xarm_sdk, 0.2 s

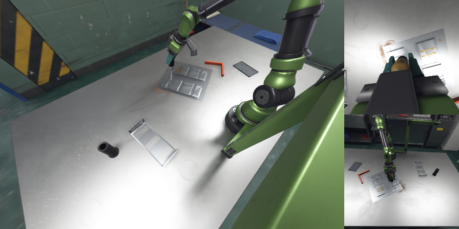R 480 71 151, 40 13 -91, 34 -94 1, 37. Camera 31 455 531, 39 -35 -85, -66 -75 0
arm.set_servo_cartesian([480.2, 70.7, 151.3, 179.3, -24.7, 20.5])
arm.set_gripper_position(338)

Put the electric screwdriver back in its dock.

arm.set_servo_cartesian([479.6, 70.0, 154.3, 179.1, -24.4, 20.5])
arm.set_gripper_position(249)
